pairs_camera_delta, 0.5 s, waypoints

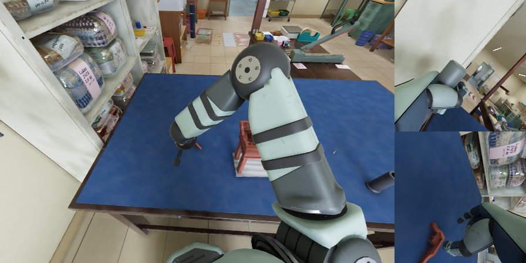R -57 36 677, 33 30 89, -74 -50 45, 27, tips 12 12 105, 13 66 105, 6 37 62, -8 33 56. L -488 -126 307, 85 -43 32, 53 65 -54, 0, tips 29 -55 85, 17 -33 56, 5 -32 55, -8 -30 51. Base. Head -23 48. Camera 1359, 0 -67 -74

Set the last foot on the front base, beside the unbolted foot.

R: position x=+3 y=+5 z=+8 rotation rx=+0.1 ry=-0.1 rz=+0.0 grip=-1 thumb thumb_x=+0 thumb_y=+0 thumb_z=+0 index index_x=+0 index_y=-1 index_z=+0 middle middle_x=+0 middle_y=+0 middle_z=+0 ring ring_x=+0 ring_y=+0 ring_z=+0 | L: position x=+0 y=+0 z=-1 rotation rx=-0.1 ry=-0.2 rz=+0.2 thumb thumb_x=-1 thumb_y=-2 thumb_z=-1 index index_x=+0 index_y=-5 index_z=-9 middle middle_x=+0 middle_y=-7 middle_z=-8 ring ring_x=-1 ring_y=-8 ring_z=-6 | base forward=+0 left=+0 turn_left=+0.0 | head pan=+0.1 tilt=+0.0
